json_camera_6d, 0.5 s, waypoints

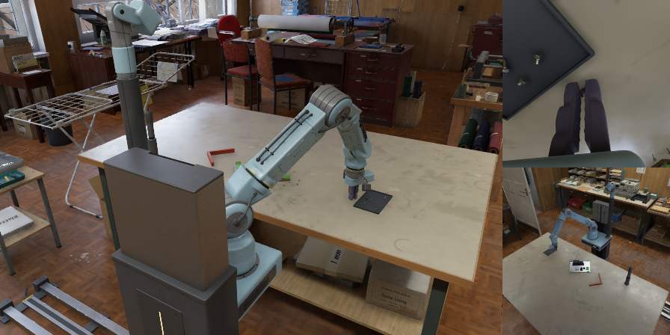R 372 106 1478, 2 90 44, -90 21 -39, 6. Base. Camera 1543, -2 -90 -44
{"arm": {"position": [0.372, 0.106, 1.478], "rotation": [0.437, 0.385, -0.813, -0.899, 0.205, -0.386], "gripper": 0.006}, "base": [0.000, 0.000, 0.000]}

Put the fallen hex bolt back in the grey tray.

{"arm": {"position": [0.416, 0.124, 1.452], "rotation": [0.438, 0.385, -0.812, -0.899, 0.206, -0.387], "gripper": 0.000}, "base": [0.000, 0.000, 0.000]}
